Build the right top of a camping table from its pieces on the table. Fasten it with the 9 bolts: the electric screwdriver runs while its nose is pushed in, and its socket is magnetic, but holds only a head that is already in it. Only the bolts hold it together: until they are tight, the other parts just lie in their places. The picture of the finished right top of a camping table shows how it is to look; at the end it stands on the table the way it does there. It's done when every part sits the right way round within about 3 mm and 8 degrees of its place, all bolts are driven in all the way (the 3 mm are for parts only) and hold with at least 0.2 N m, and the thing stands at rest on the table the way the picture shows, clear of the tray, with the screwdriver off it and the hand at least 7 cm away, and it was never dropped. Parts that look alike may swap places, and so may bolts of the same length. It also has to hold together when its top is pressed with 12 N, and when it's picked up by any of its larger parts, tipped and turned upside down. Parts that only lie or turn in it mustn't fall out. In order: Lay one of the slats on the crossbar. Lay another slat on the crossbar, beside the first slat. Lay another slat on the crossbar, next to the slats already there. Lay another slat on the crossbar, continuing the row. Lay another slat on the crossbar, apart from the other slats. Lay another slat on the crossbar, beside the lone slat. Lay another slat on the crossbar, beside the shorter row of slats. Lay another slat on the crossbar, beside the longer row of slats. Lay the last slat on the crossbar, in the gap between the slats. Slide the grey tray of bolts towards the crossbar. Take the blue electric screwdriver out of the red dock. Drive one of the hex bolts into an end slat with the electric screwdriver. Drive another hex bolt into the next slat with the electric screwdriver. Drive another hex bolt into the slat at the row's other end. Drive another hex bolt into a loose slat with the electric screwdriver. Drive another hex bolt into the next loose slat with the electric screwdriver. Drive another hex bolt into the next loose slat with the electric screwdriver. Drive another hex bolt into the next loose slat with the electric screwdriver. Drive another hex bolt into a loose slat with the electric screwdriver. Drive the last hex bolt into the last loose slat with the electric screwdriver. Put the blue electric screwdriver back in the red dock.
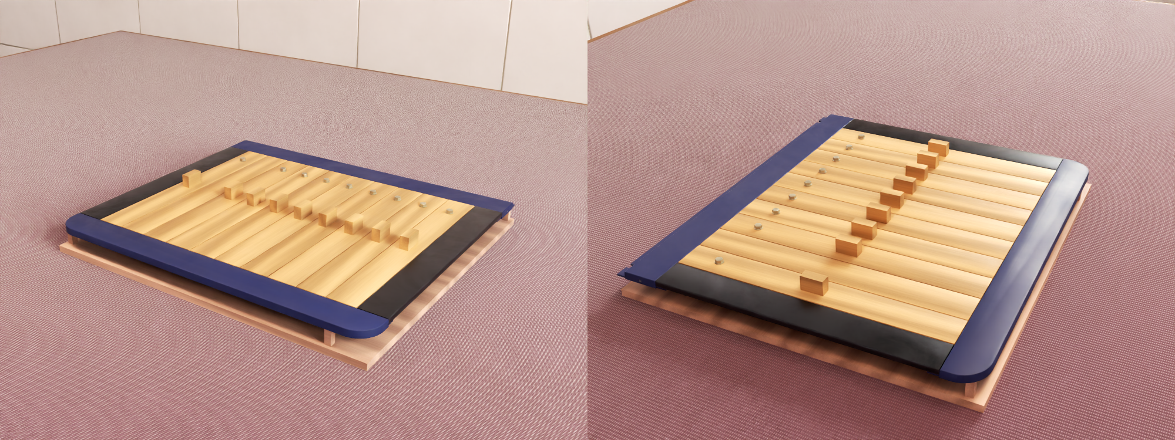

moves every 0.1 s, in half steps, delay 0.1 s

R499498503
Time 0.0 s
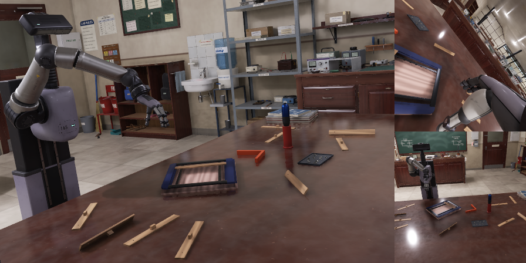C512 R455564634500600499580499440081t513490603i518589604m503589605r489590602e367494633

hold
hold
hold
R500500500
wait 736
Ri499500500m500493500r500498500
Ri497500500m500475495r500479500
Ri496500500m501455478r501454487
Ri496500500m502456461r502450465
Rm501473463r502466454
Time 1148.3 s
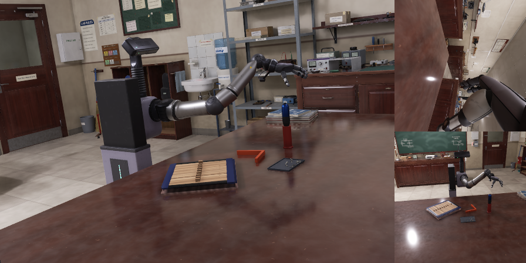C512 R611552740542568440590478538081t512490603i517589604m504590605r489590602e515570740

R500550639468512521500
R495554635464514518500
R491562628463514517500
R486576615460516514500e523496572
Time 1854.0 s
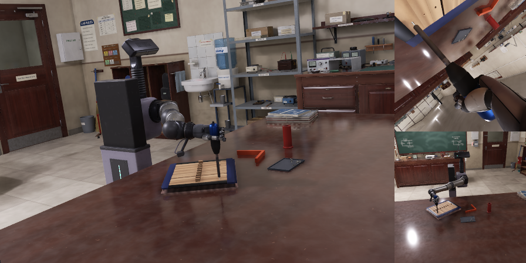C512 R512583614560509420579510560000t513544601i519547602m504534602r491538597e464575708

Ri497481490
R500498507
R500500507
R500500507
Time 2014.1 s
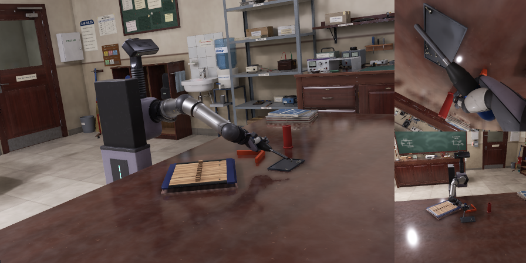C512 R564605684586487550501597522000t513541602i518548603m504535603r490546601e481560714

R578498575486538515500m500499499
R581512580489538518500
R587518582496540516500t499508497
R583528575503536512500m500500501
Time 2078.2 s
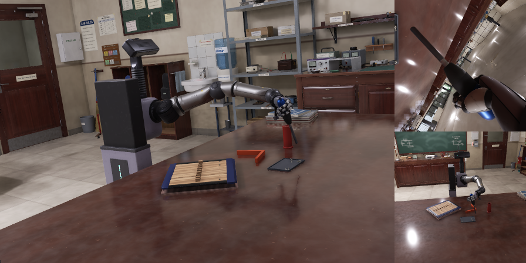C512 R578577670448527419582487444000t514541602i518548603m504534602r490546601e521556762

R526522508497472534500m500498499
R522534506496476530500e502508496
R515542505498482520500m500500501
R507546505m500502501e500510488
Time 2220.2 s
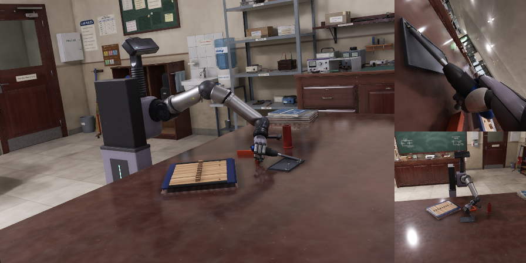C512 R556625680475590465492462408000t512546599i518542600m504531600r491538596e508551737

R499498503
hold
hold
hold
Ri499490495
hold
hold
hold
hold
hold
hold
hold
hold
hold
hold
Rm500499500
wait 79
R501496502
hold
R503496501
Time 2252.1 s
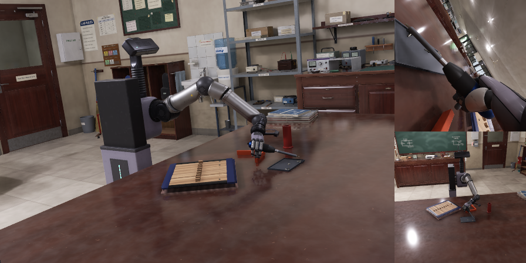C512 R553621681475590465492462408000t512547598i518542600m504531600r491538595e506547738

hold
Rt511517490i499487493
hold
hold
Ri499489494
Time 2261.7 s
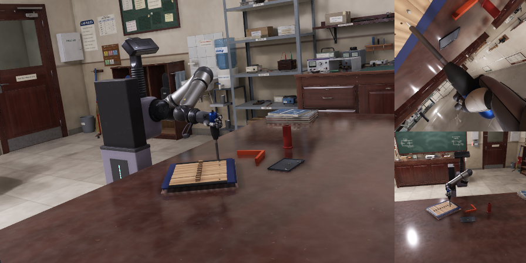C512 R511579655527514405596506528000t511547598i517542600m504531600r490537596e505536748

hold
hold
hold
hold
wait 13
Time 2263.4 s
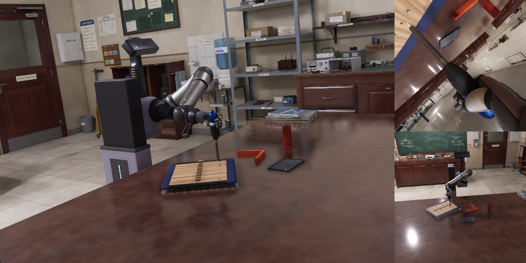C512 R511579655527514405596506528000t511547598i517542600m504531600r490537596e505536748

hold
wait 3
Ri499488493
hold
Ri499489494
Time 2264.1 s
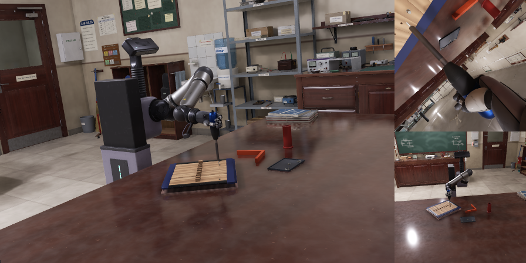C512 R511579655527514405596506528000t512547598i518542600m504531600r490537596e505536748

Rt510517490i498491496
R501500502m500497499
R502504499498500501500
R502508496i498490495m500497498
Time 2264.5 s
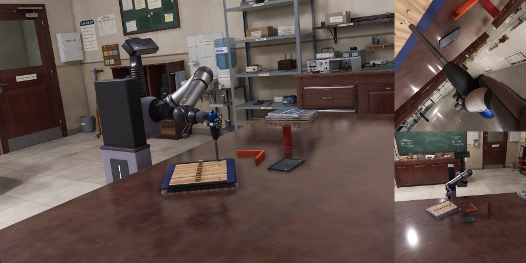C512 R511579655527514405596506528000t513548598i519542600m504532601r490537596e505536748

R501508495496500500500
R500506496
R499504498i498491496
R498502501
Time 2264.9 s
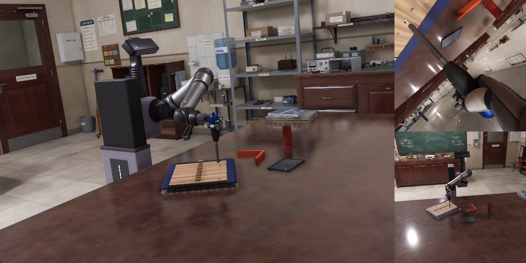C512 R511581653527512405596507528000t513548598i519542600m504532600r490537596e506537747

R499502503i497492496
Ri496495497
R499500503t507516491i496493497
R499500503t509516491i498489495
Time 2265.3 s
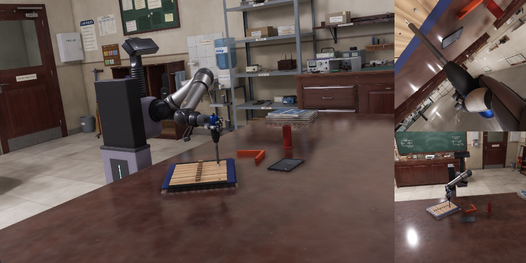C512 R511582653527512405596507528000t513548598i519543600m504532600r490537596e506537746

Ri498488494
R499500503t510516490
hold
R499496503i498490495
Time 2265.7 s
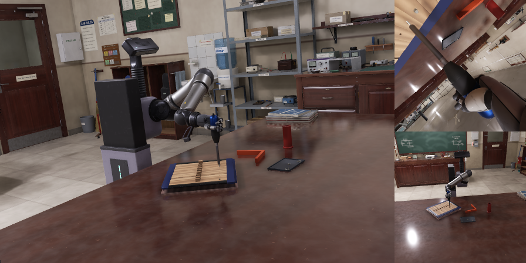C512 R511582653527511405596507528000t513548598i519542600m504532600r490537596e506538746

Rt509516491
hold
Ri498489495
hold
hold
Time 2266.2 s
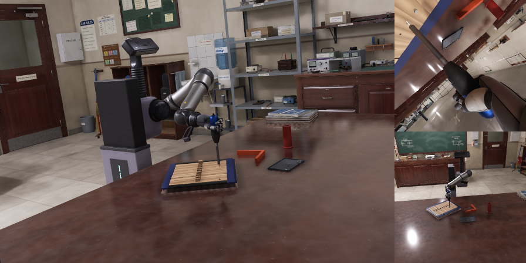C512 R511582653527512405596507528000t513548598i519542600m504532600r490537596e506538746

Ri498490495
hold
Ri498489494
Rt512517490i500486492
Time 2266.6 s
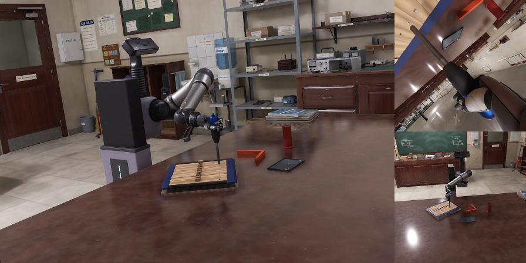C512 R511582653527512405596507528000t511548598i516543601m504531600r490537596e506538746

hold
Rt510516491i498490495
Ri498489495
Ri498490495
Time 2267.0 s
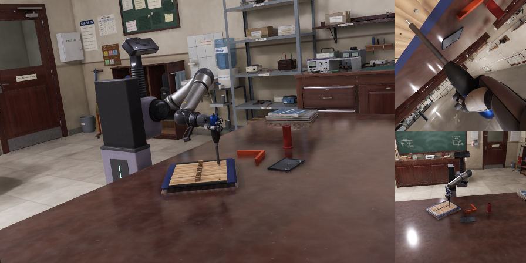C512 R511582653527512405596507528000t513548598i519542600m504531600r490537596e506538746

Rt508516491i497492496
hold
Ri497491495m500497498r501499499
Ri499488494
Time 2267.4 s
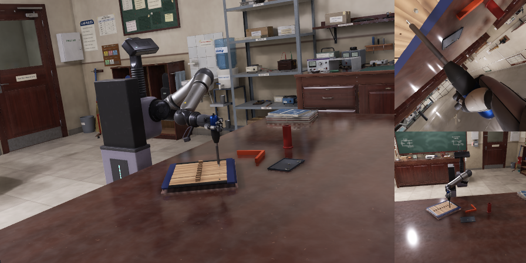C512 R511582653527512405596507528000t512548598i518542600m504531600r490537596e506538746

Ri499487493m500498499
Rt512516491i500486492m500499500
Rr499500500
Rt510516491i498489494m500498499
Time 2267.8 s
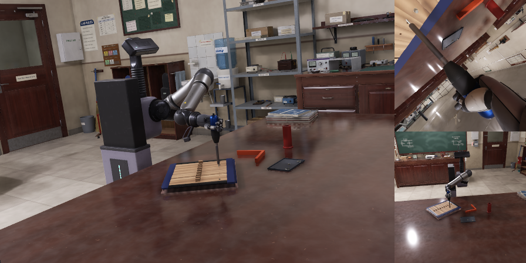C512 R511582653527512405596507528000t512548598i518542600m504531600r491537595e506538746

Rm500497499
Ri498490495r500499500
Ri497492496
Rt508516491m500496497
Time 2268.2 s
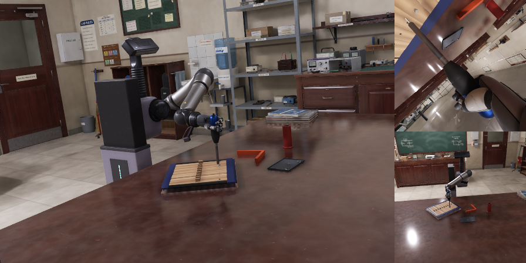C512 R511582653527512405596507528000t512548598i518542600m504532601r490537596e506538746

Ri498489494
Rt511515491i500486492m500498499
hold
Ri498490495
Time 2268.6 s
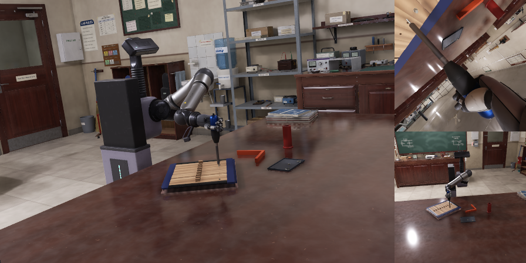C512 R511582653527512405596507528000t513548598i518541600m504531600r490537596e506538746

Rm500497498
Rt509515492
Ri498492496
hold
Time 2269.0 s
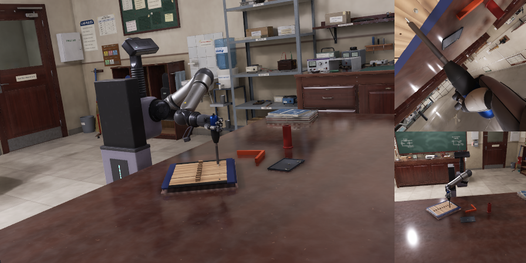C512 R511582653527512405596507528000t514548598i519541599m504531600r490537596e506538746

Ri497493497
Rt506515492i496496499
Ri496494498r501499499
Ri497490495m500496498
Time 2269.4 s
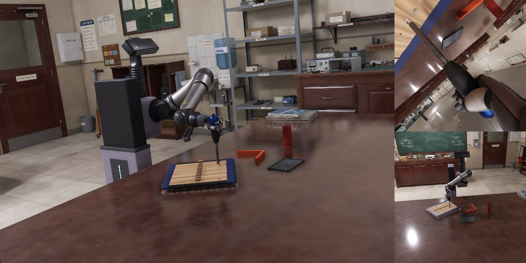C512 R511582653527512405596507528000t513548598i519542600m504531600r490537596e506538746

Ri497489494
hold
Rr500501500
Ri497492497
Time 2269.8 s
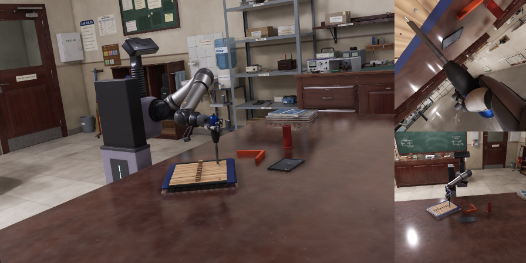C512 R511582653527512405596507528000t514548598i520541599m504531600r491537595e506538746

Ri496493497
hold
Ri497491495
Ri498488494
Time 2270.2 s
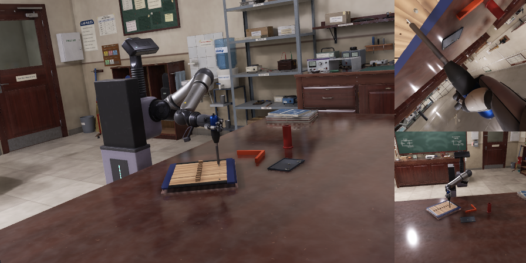C512 R511582653527512405596507528000t512548598i518543600m504531600r491538595e506538746

hold
Ri496493497
Ri497492496
Ri497490495
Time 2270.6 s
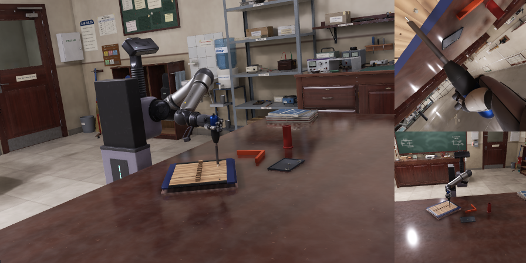C512 R511582653527512405596507528000t513548598i519542600m504531600r491538595e506538746

hold
Ri497491496
Ri497490495
hold
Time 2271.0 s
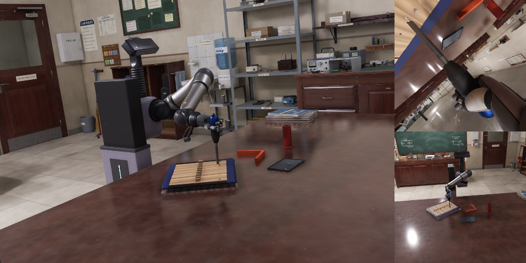C512 R511582653527512405596507528000t515548598i521541600m504531600r491538595e506538746

Rt505514492i495494497m501496497
hold
Ri496492496
Ri498488494m500499500
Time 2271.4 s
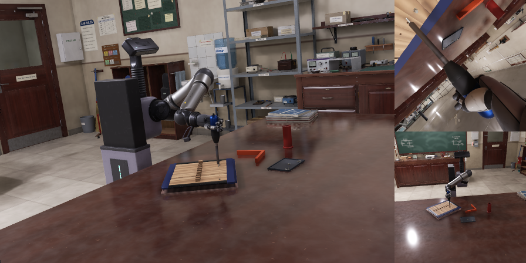C512 R511582653527512405596507528000t512549598i518542600m504531600r491538595e506538746

hold
Ri497489495
Ri499488494m500497498
Rt509514492i499489494
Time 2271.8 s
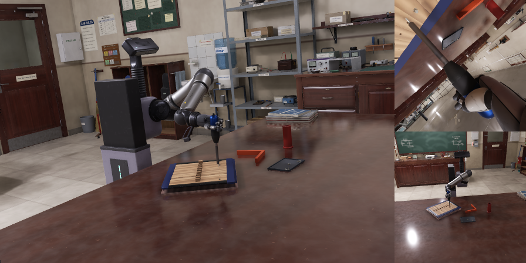C512 R511582653527512405596507528000t513548598i519541600m504532601r491538595e506538746

R499494503i498490495m500496498
R501492502i499489495m500496498
R503492501
R503494501
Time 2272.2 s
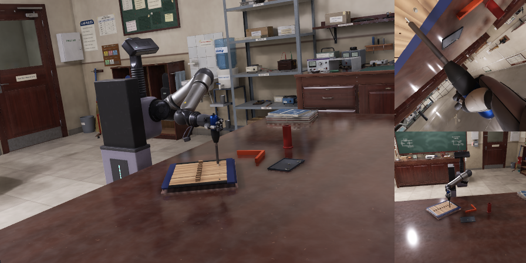C512 R511581653527512405596507528000t512548598i518540599m504531600r491538595e506537746

hold
R499498503
R499500503
hold
R499500503
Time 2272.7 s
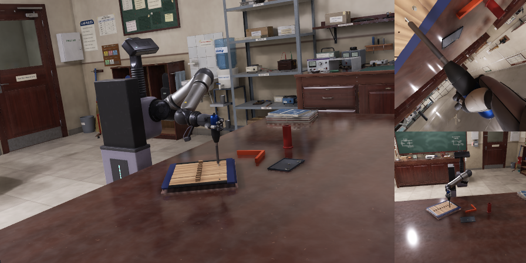C512 R511581653527512405596507528000t512548598i517540599m504531600r491538595e506537746

R499500503
Rm501496497
hold
R499500503m500497498
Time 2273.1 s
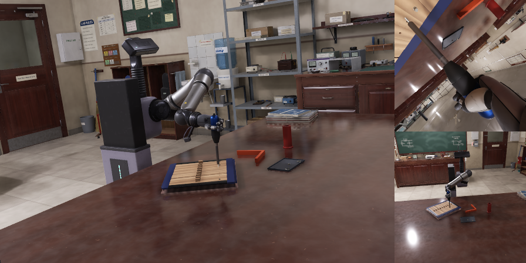C512 R511582653527512405596507528000t512548598i517540599m504531600r491538595e506538746

Rm500499500
R499502503t510515492
R499496503m500497498
hold
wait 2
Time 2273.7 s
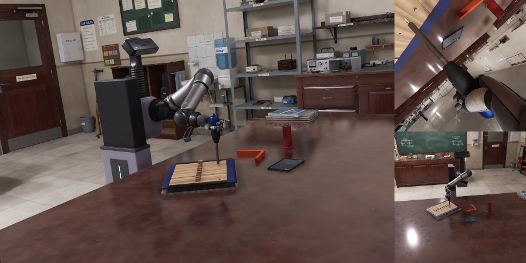C512 R511582653527512405596507528000t512548598i517540600m504531600r491538595e506538746

hold
Rm500496498
hold
hold
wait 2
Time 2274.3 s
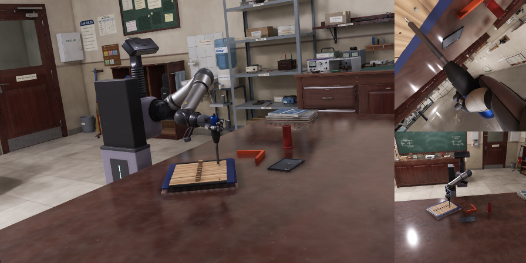C512 R511582653527512405596507528000t512548598i517540599m504531600r491538595e506538746

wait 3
Rr500500501
hold
Ri499490495
hold
Ri499491495r500499499
hold
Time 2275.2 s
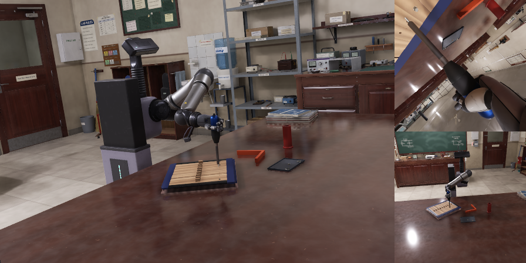C512 R511582653527512405596507528000t513548598i518540599m504531600r491538596e506538746

Ri498492496
Rm501495497
Ri498493497
Rt506515492i496497499m500496497
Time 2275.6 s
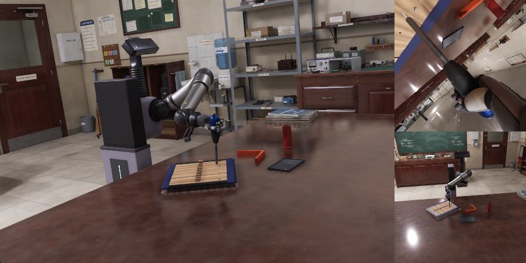C512 R511582653527512405596507528000t515548598i521540599m504530600r491538595e506538746

Ri496496499m500498499
Ri497492497
Ri498490495m500496498
Ri498489494r500501500
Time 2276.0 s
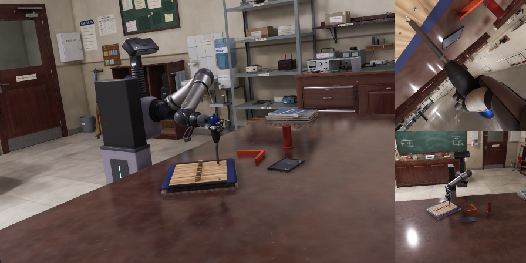C512 R511582653527512405596507528000t513549598i519542600m504531600r491538595e506538746

Rm501495497
Ri499489494
Rm500496498
Ri499490495m500498499
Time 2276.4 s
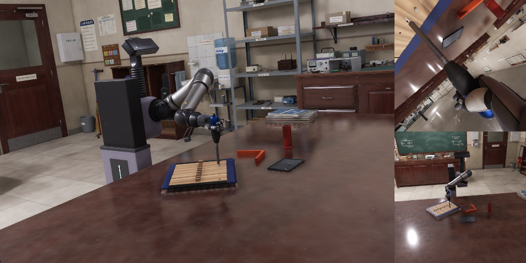C512 R511582653527512405596507528000t512548598i518541599m504531600r491539595e506538746

Rm500497498
Rm501496497
hold
hold
Rm500498499
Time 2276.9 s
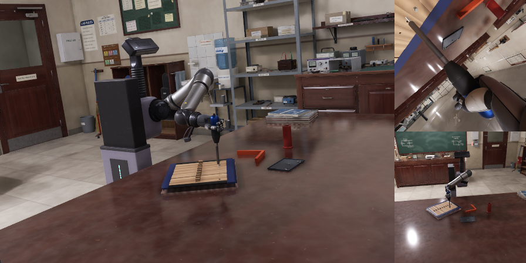C512 R511582653527512405596507528000t512549598i518541599m504531600r491539595e506538746

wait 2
Rm500496498
hold
Rm500496497
Rm501495497
hold
Rm500496498
Rm500497499
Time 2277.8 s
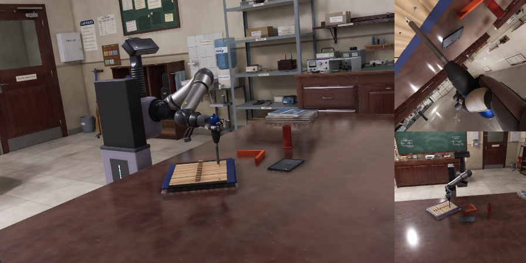C512 R511582653527512405596507528000t512549598i517541599m504531600r491539596e506538746

hold
Rm500496497
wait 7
Rt510515492
hold
hold
hold
hold
hold
R498494504
R499492503
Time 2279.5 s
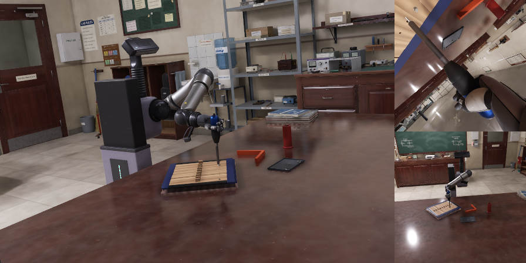C512 R511582653527512405596507528000t512549598i518541599m504531600r491539596e506538746

R501492502
R503492501
hold
R501496502
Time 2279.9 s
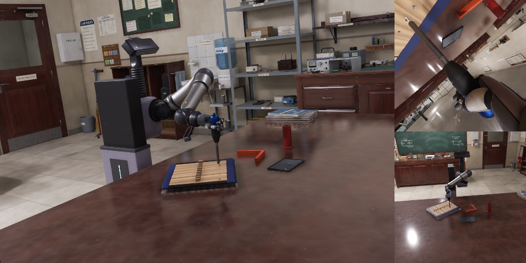C512 R512581652527512405596507528000t512549598i518541599m504531600r491539596e506538746

R501498502
R499500503
R499502503
hold
hold
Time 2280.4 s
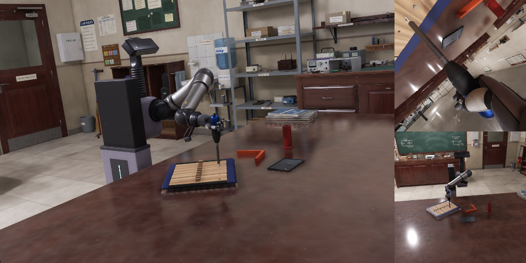C512 R512582652527512405596507528000t512549598i518541599m504531600r491539596e506538746

R500498504
R499500503
hold
R499500503
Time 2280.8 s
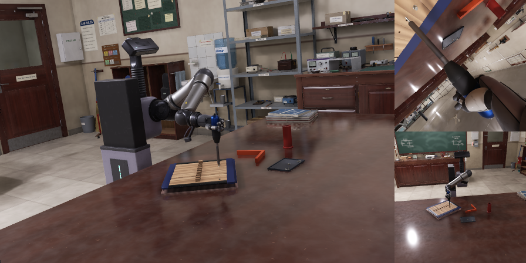C512 R512582652527511405596507528000t512549598i518541599m504531600r491539596e506538745

R499496503
hold
hold
hold
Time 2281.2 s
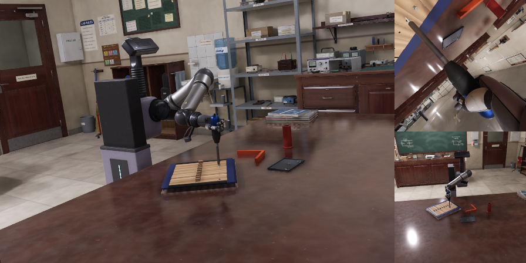C512 R512582652527512405596507528000t512549598i518541599m504531600r491539596e506538745

hold
hold
hold
hold
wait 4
